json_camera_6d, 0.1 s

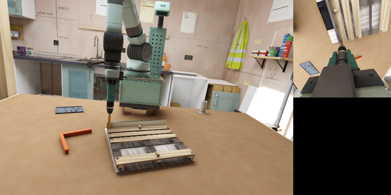R -153 -1 723, -11 95 28, 27 30 -92, 31. Camera 1160, 11 -96 -27
{"arm": {"position": [-0.153, -0.001, 0.723], "rotation": [0.958, 0.023, 0.286, 0.266, 0.296, -0.917], "gripper": 0.031}}

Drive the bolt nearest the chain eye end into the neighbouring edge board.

{"arm": {"position": [-0.153, 0.001, 0.723], "rotation": [0.959, 0.019, 0.284, 0.266, 0.294, -0.918], "gripper": 0.000}}
